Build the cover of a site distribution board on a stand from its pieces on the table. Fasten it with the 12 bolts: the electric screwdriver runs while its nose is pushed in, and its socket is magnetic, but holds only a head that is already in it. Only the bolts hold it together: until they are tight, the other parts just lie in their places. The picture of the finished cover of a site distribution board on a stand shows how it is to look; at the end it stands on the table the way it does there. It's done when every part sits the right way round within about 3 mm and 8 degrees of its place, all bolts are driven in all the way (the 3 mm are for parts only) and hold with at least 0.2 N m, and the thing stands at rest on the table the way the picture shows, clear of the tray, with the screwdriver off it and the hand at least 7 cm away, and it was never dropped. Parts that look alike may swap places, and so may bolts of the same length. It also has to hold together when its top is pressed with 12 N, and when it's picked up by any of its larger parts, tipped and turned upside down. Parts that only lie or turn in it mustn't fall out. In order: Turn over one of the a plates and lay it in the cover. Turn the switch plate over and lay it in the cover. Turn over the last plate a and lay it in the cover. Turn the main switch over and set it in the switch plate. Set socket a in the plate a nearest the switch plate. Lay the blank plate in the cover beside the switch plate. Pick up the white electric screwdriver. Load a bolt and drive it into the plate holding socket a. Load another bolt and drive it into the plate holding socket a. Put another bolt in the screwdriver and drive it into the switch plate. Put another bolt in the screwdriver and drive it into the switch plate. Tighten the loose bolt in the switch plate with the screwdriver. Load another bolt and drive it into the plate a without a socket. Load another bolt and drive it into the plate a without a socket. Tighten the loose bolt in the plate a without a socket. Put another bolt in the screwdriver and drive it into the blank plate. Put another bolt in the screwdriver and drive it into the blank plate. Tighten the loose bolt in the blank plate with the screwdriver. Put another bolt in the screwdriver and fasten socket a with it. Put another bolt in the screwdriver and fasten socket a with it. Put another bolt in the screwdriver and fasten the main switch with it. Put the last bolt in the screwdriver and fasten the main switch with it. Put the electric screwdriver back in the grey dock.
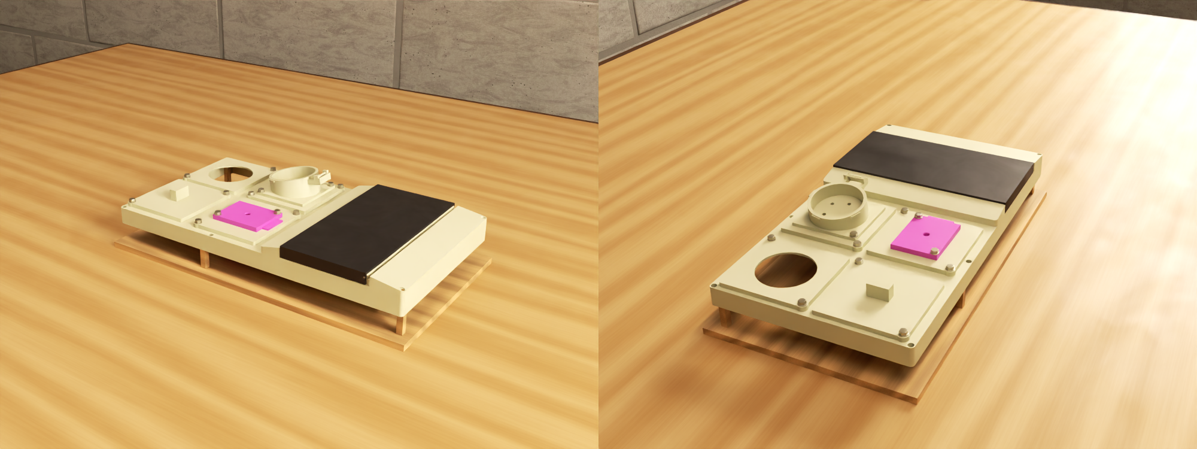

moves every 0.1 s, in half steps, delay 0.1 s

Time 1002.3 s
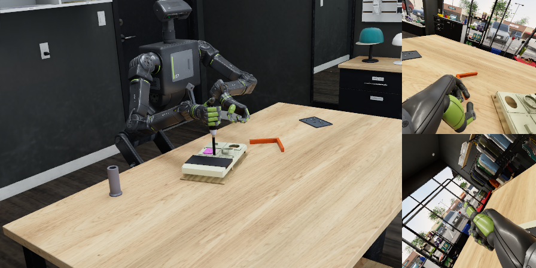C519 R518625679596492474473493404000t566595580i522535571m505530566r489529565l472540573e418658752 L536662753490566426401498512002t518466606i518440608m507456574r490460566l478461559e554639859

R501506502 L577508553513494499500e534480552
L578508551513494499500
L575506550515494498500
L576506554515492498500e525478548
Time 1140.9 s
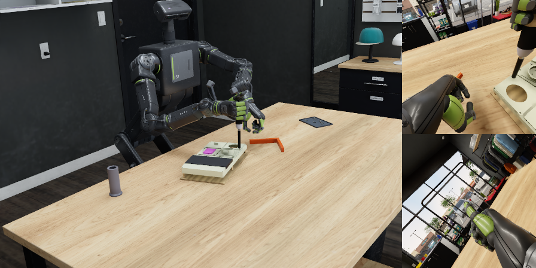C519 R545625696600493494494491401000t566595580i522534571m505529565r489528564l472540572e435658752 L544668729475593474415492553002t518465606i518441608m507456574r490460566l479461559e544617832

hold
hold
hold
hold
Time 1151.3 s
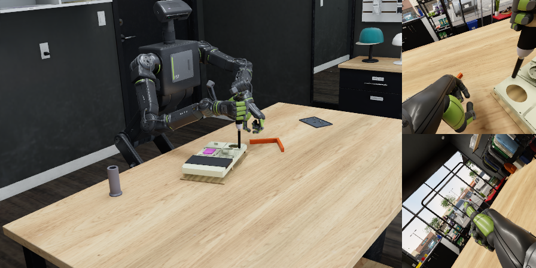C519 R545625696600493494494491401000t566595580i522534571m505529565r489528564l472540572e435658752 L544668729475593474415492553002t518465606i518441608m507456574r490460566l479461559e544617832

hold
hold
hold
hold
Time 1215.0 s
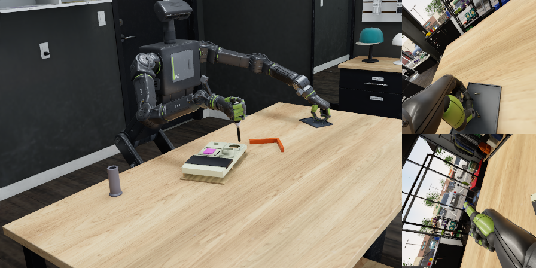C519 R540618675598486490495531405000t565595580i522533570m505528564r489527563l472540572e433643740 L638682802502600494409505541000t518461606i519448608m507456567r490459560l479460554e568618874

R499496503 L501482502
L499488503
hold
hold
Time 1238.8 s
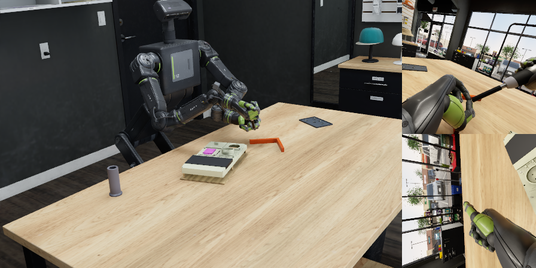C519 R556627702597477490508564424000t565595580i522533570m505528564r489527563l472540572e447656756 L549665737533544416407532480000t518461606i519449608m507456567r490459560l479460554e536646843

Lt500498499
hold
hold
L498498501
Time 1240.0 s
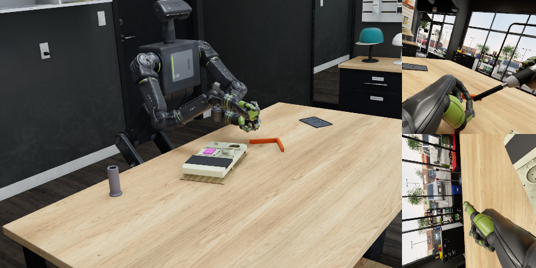C519 R556627703597477490508564424000t565595580i522533570m505528564r489527563l472540572e447657756 L549666737533544416407532480000t518461606i519449608m507456567r490459560l479460554e536647843

R499496503503500501500
hold
hold
hold
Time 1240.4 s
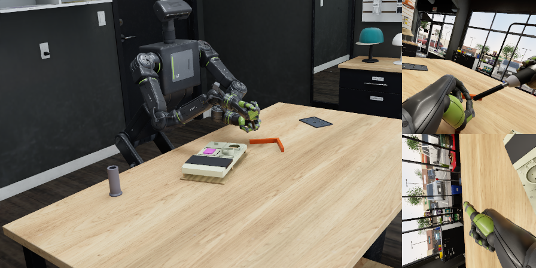C519 R556627702597477490508565424000t565595580i522533570m505528564r489527563l472540572e447657756 L549667737533544416407532480000t518461606i519449608m507456567r490459560l479460554e536647843

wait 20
Lt499498499
hold
hold
Lt500498499
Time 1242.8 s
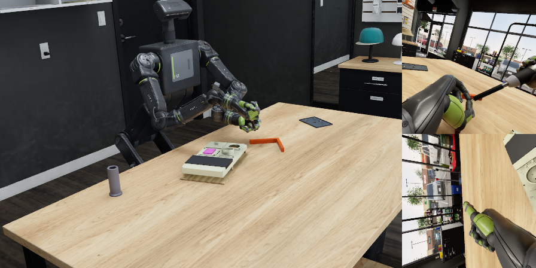C519 R556627702597477490508565424000t565595580i522533570m505528564r489527563l472540572e447656756 L549667737533544416407532480000t517461606i519449608m507456567r490459560l479460554e536647843

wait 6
Lt501498499
hold
Li501502499
hold
hold
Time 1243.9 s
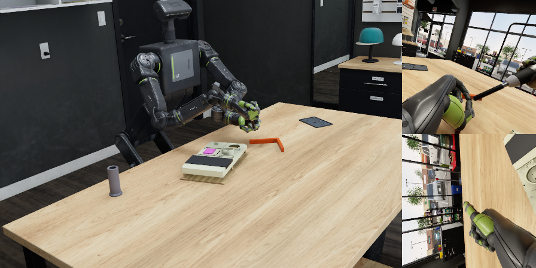C519 R556627702597477490508565424000t565595580i522533570m505528564r489527563l472540572e447656756 L549667737533544416407532480000t517461606i520449608m507456567r490459560l479460554e536647843

hold
hold
hold
hold
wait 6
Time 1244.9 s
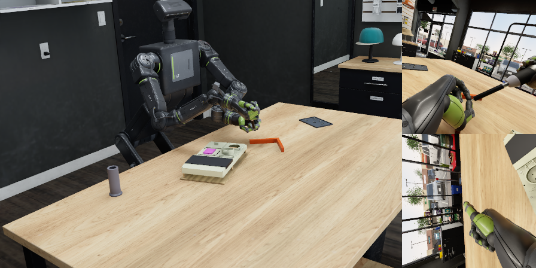C519 R556627702597477490508565424000t565595580i522533570m505528564r489527563l472540572e447656756 L549667737533544416407532480000t517461606i520449608m507456567r490459560l479460554e536647843

Li500502499
hold
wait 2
Lt501497499
hold
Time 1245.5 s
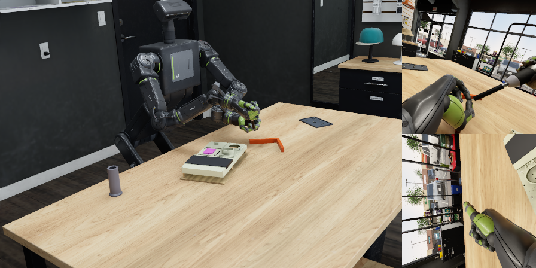C519 R556627702597477490508565424000t565595580i522533570m505528564r489527563l472540572e447656756 L549667737533544416407532480000t517461606i520449608m507456567r490459560l479460554e536647843

hold
Lt501498499
hold
Li500502499
Lt500499500i500501500
Lt500501500i500499500
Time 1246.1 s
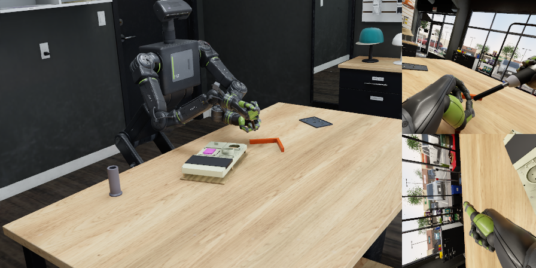C519 R556627702597477490508565424000t565595580i522533570m505528564r489527563l472540572e447656756 L549667737533544416407532480000t518461606i520448608m507456567r490459560l479460554e536647843

Lt500503500i500497500
Lt500506500i500495500
Li500495500
L499498503t500501500i500495500m500500501r500500501l500500501
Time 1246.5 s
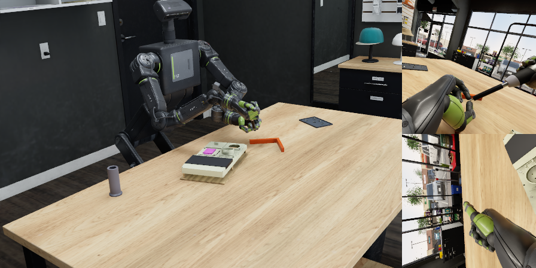C519 R556627703597477490508565424000t565595580i522533570m505528564r489527563l472540572e447656756 L549667737533544416407532480000t517465606i520445608m507456567r490459560l479460554e536647843

Li499497500m500500504r500500502l500501502
Lt500499500m500500505r500502503l500501504
R497492499 L500498507m500500505r500502503
R494488494 L498498513r500501503l501501502
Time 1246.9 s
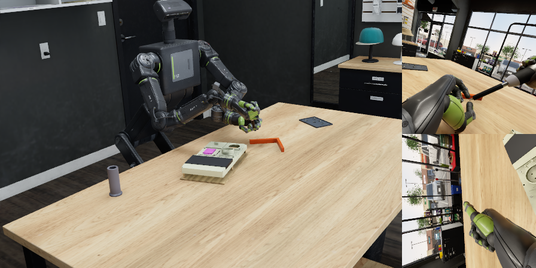C519 R556627702597477490508565424000t565595580i522533570m505528564r489527563l472540572e447656756 L549667737533544416407532480001t517465606i519441608m507456571r490460563l478461557e536647843

R490480495494500501500 L492498517501502502500l501500502
R485474498486500504500 L480498517501506506500
R475470508475500506500 L463496509504514514500m499500501r500499501
R466470521466502509500 L445494499506522522500e511496507
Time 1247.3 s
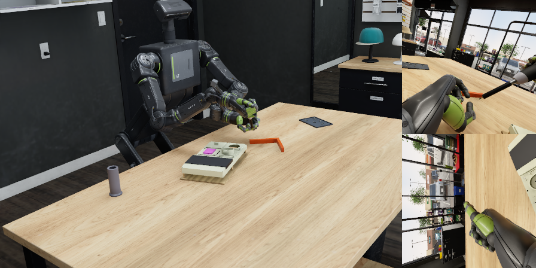C519 R552623702597478492506557418000t565595580i522533570m505528564r489527563l472540572e444656753 L544667740526547416405527486002t517465606i519441608m506456574r490460565l479461559e538648846

R457468533455502511500 L435490490506524525500
R450468540449500513500 L438490487504524526500
R452470544446500512500 L451494485504520521500
R456472543448500511500i500502494 L469496491504512514500
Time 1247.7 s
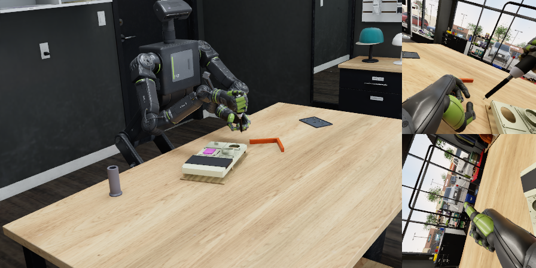C519 R542617709599484498502523403000t565595580i522533570m505528564r489527563l472540572e433659753 L531666737503553415401510503002t517465606i519441608m506457574r490460566l479461560e538648846

R463478539455500511500e450502495 L485496498501506506500
R468486532461500510500
R477500524473500505500
R486514516485500502500e477510509
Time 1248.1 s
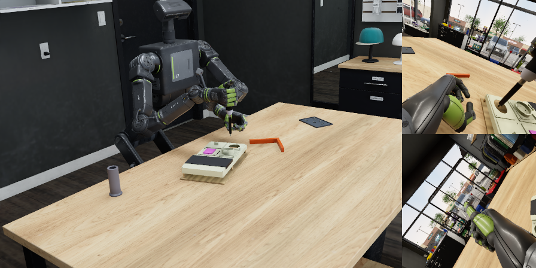C519 R535615715600491501501495400000t565595580i522533569m505528564r489527563l472540572e423660753 L529666736499554416400507506002t517465606i519441608m506457574r490460566l479461560e538648846

R496520509494500501500
R500520504
R501514502
R500508504
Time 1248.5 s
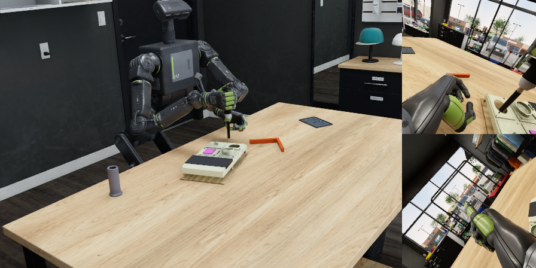C519 R534620716600491502501492400000t565595580i522533569m505528564r489527563l472540572e422662756 L529666736499554416400507506002t517465606i519441608m506457574r490460566l479461560e538648846

R500502504
hold
hold
hold
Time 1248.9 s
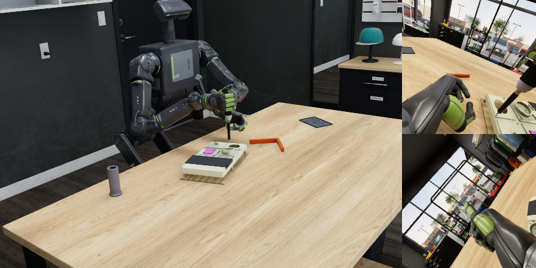C519 R535621716600491502501492400000t565595580i522533569m505528564r489527563l472540572e422663757 L529666736499554416400507506002t517465606i519441608m506457574r490460566l479461560e538648846

R499496503498500501500
hold
hold
hold
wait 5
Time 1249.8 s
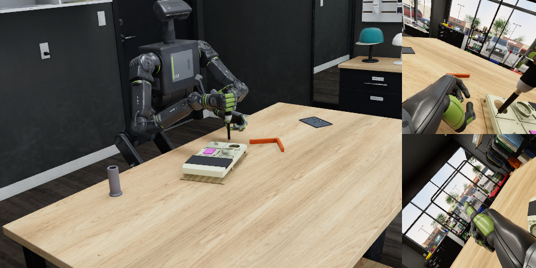C519 R534621716600491502501492400000t565595580i522533569m505528564r489527563l472540572e422663757 L529666736499554416400507506002t517465606i519441608m506457574r490460566l479461560e538648846

hold
hold
hold
hold
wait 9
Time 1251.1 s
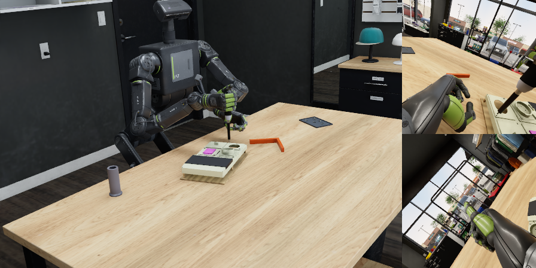C519 R534621716600491502501492400000t565595580i522533569m505528564r489527563l472540572e422663757 L529666736499554416400507506002t517465606i519441608m506457574r490460566l479461560e538648846

hold
hold
hold
hold
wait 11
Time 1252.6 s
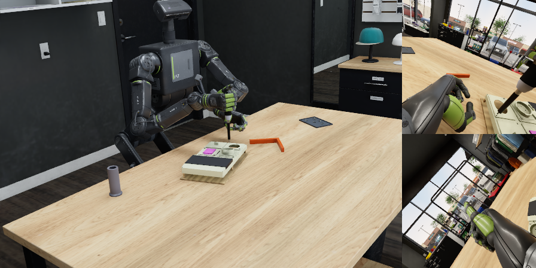C519 R534621716600491502501492400000t565595580i522533569m505528564r489527563l472540572e422663757 L529666736499554416400507506002t517465606i519441608m506457574r490460566l479461560e538648846

hold
hold
hold
hold
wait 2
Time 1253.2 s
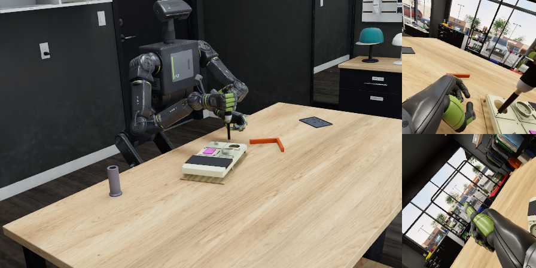C519 R534621716600491502501492400000t565595580i522533569m505528564r489527563l472540572e422663757 L529666736499554416400507506002t517465606i519441608m506457574r490460566l479461560e538648846

hold
hold
hold
hold
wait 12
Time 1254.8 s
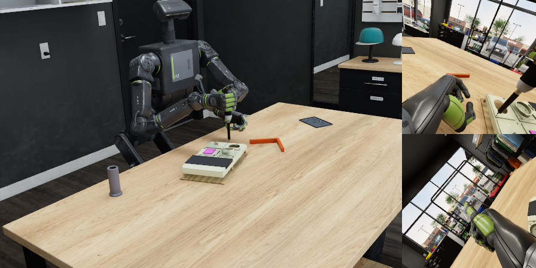C519 R534621716600491502501492400000t565595580i522533569m505528564r489527563l472540572e422663757 L529666736499554416400507506002t517465606i519441608m506457574r490460566l479461560e538648846

hold
hold
hold
hold
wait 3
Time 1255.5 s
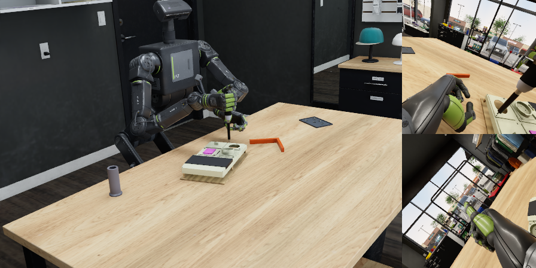C519 R534621716600491502501492400000t565595580i522533569m505528564r489527563l472540572e422663757 L529666736499554416400507506002t517465606i519441608m506457574r490460566l479461560e538648846

hold
hold
hold
hold
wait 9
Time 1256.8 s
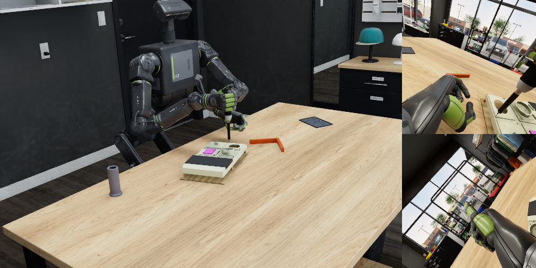C519 R534621716600491502501492400000t565595580i522533569m505528564r489527563l472540572e422663757 L529666736499554416400507506002t517465606i519441608m506457574r490460566l479461560e538648846

hold
hold
hold
hold
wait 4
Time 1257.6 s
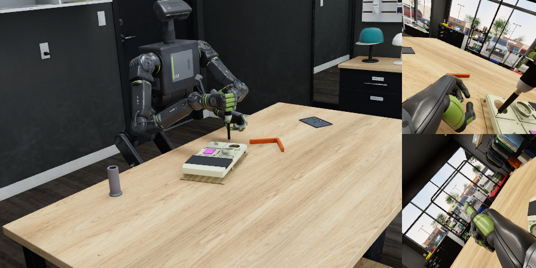C519 R534621716600491502501492400000t565595580i522533569m505528564r489527563l472540572e422663757 L529666736499554416400507506002t517465606i519441608m506457574r490460566l479461560e538648846

hold
hold
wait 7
R499498506
R499500506
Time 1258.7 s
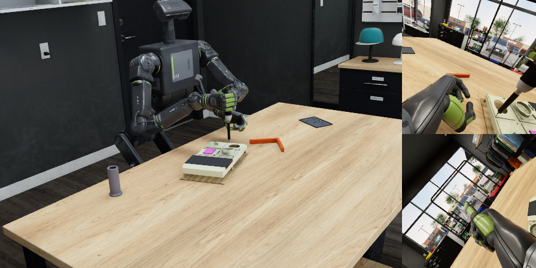C519 R534621716600491502501492400000t565595580i522533569m505528564r489527563l472540572e422663757 L529666736499554416400507506002t517465606i519441608m506457574r490460566l479461560e538648846

hold
R499500503
R499500503
R499500503
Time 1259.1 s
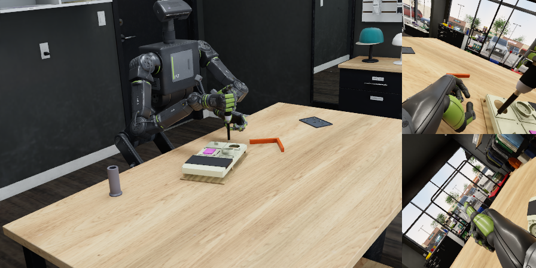C519 R534621717600491502501492400000t565595580i522533569m505528564r489527563l472540572e422663757 L529666736499554416400507506002t517465606i519441608m506457574r490460566l479461560e538648846

hold
R499500503
hold
hold
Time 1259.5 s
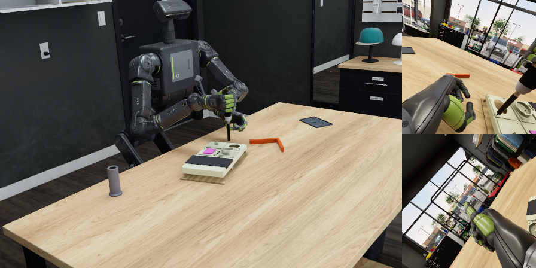C519 R534622717600491502501492400000t565595580i522533569m505528564r489527563l472540572e421663758 L529666736499554416400507506002t517465606i519441608m506457574r490460566l479461560e538648846

R500498504
hold
R499498503
R499498503
hold
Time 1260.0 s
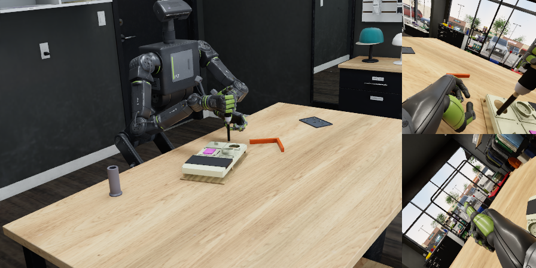C519 R534622717600491502501492400000t565595580i522533569m505528564r489527563l472540572e421664758 L529666736499554416400507506002t517465606i519441608m506457574r490460566l479461560e538648846

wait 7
R502498503
hold
R500496504
hold
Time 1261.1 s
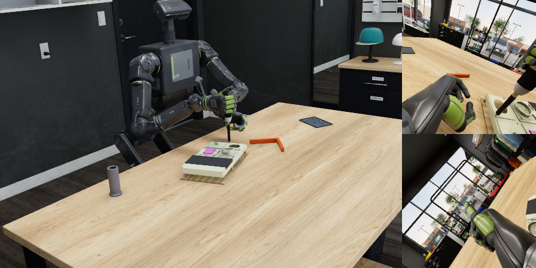C519 R535623717600491502501492400000t565595580i522533569m505528564r489527563l472540572e422664758 L529666736499554416400507506002t517465606i519441608m506457574r490460566l479461560e538648846

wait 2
R499498503
R499500503i500502494
R502502503
R502502503
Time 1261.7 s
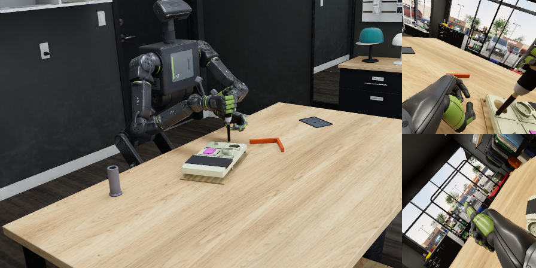C519 R534623717600491502501492400000t565595580i522533569m505528564r489527563l472540572e422664758 L529666736499554416400507506002t517465606i519441608m506457574r490460566l479461560e538648846

hold
R499500503
hold
hold
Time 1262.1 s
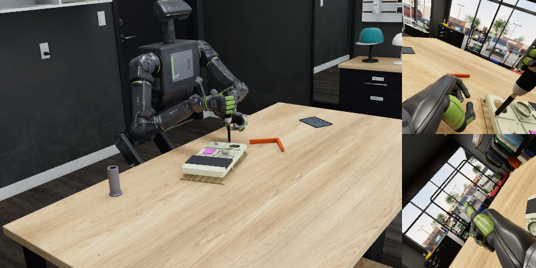C519 R535623717600491502501492400000t565595580i522533569m505528564r489527563l472540572e422664759 L529666736499554416400507506002t517465606i519441608m506457574r490460566l479461560e538648846

R499496503
hold
R499496503
hold
hold
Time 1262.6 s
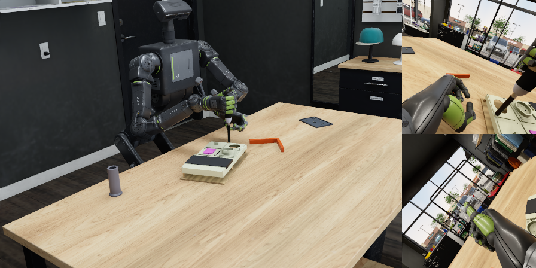C519 R535623717600491502501492400000t565595580i522533569m505528564r489527563l472540572e422664758 L529666736499554416400507506002t517465606i519441608m506457574r490460566l479461560e538648846

hold
hold
hold
hold
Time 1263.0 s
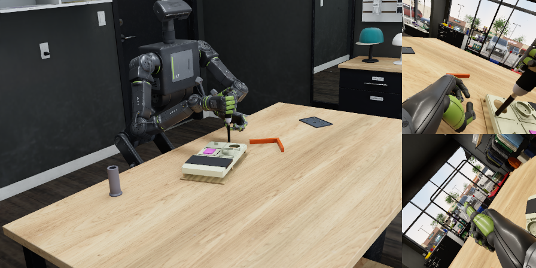C519 R535623717600491502501492400000t565595580i522533569m505528564r489527563l472540572e422664759 L529666736499554416400507506002t517465606i519441608m506457574r490460566l479461560e538648846

hold
hold
hold
hold
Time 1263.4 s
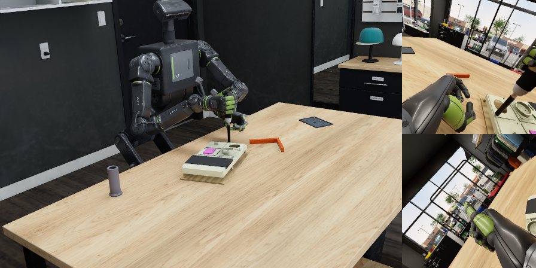C519 R535623717600491502501492400000t565595580i522533569m505528564r489527563l472540572e422664759 L529666736499554416400507506002t517465606i519441608m506457574r490460566l479461560e538648846

hold
hold
hold
hold
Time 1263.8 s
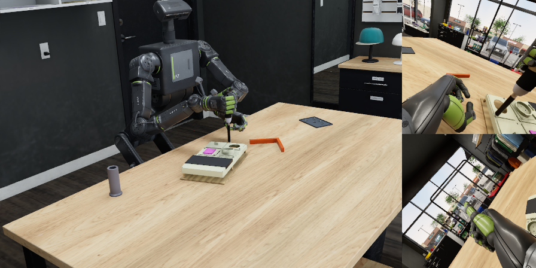C519 R535623717600491502501492400000t565595580i522533569m505528564r489527563l472540572e422664759 L529666736499554416400507506002t517465606i519441608m506457574r490460566l479461560e538648846

hold
hold
hold
hold
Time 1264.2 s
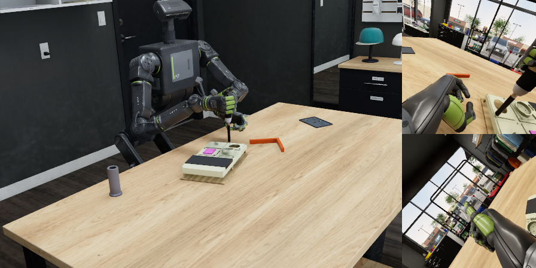C519 R535623717600491502501492400000t565595580i522533569m505528564r489527563l472540572e422664759 L529666736499554416400507506002t517465606i519441608m506457574r490460566l479461560e538648846

hold
hold
hold
hold
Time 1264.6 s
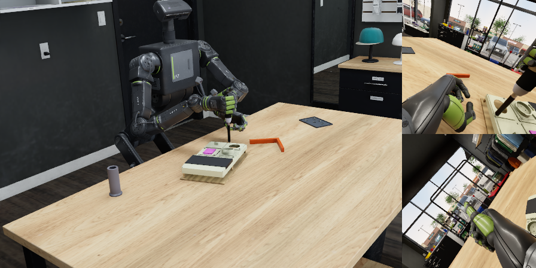C519 R535623717600491502501492400000t565595580i522533569m505528564r489527563l472540572e422664759 L529666736499554416400507506002t517465606i519441608m506457574r490460566l479461560e538648846

hold
hold
hold
hold
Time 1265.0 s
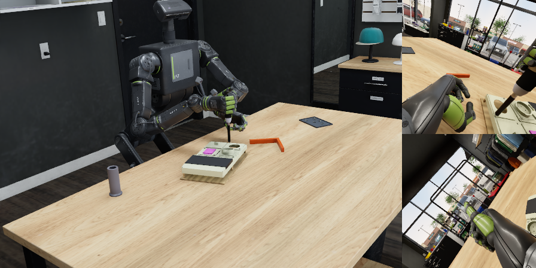C519 R535623717600491502501492400000t565595580i522533569m505528564r489527563l472540572e422664759 L529666736499554416400507506002t517465606i519441608m506457574r490460566l479461560e538648846

hold
hold
hold
hold
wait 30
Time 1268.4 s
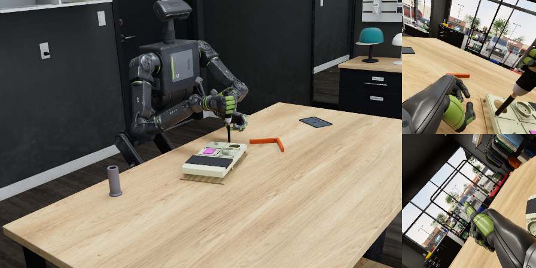C519 R535623717600491502501492400000t565595580i522533569m505528564r489527563l472540572e422664759 L529666736499554416400507506002t517465606i519441608m506457574r490460566l479461560e538648846

hold
hold
hold
hold
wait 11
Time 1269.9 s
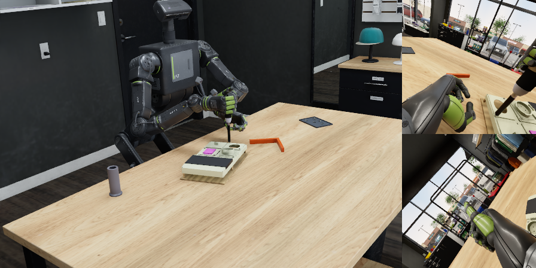C519 R535623717600491502501492400000t565595580i522533569m505528564r489527563l472540572e422664759 L529666736499554416400507506002t517465606i519441608m506457574r490460566l479461560e538648846

hold
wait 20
R499494503
hold
R499492503
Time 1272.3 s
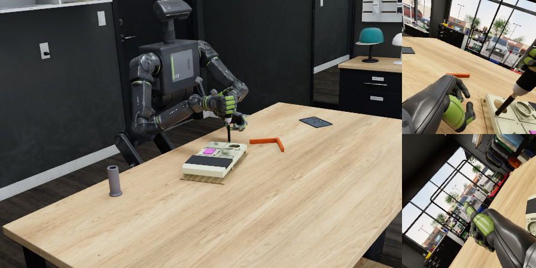C519 R535623717600491502501492400000t565595580i522533569m505528564r489527563l472540572e422664759 L529666736499554416400507506002t517465606i519441608m506457574r490460566l479461560e538648846

R498492501
hold
hold
R499496503
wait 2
R499496503
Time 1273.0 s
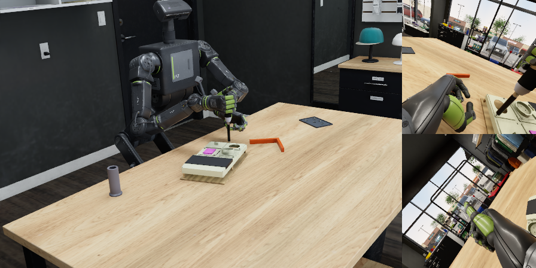C519 R534623717600491502501492400000t565595580i522533569m505528564r489527563l472540572e422664758 L529666736499554416400507506002t517465606i519441608m506457574r490460566l479461560e538648846

hold
R500496504
R500498504
R500500504
R499502503
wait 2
